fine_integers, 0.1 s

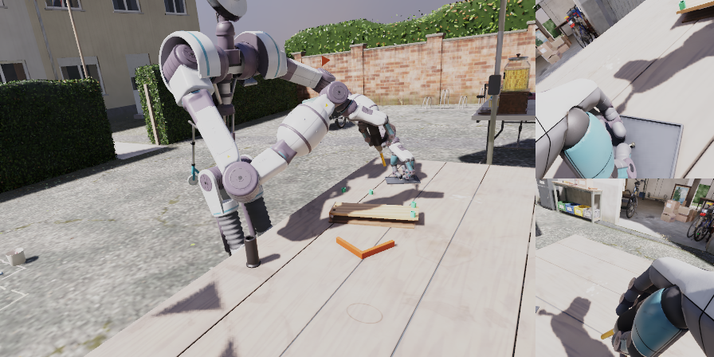R 555 183 1037, -3 39 -92, 98 18 5, 24, tips 22 36 153, 33 79 153, 8 83 153. L 527 551 770, 3 -7 -100, -94 34 -5, 2, tips 24 -42 133, 27 -74 135, 8 -55 92. Base. Camera 1056 -1065 1352, -61 73 -31, 78 61 -11
55451,18280,103666,-18018,-21867,-4237,2447,2208,3572,15268,3315,7863,15333,771,8256,15258,52738,55118,77004,17956,-25609,1126,171,2441,-4230,13298,2685,-7409,13545,827,-5472,9248,0,0,0

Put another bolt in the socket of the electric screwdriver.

55440,18256,103827,-18025,-21881,-4233,943,2398,6166,14373,3166,6992,15036,776,6748,14650,52593,54988,76528,17962,-25629,1114,165,2434,-4280,13301,2681,-7385,13544,810,-5485,9190,10,-16,-1
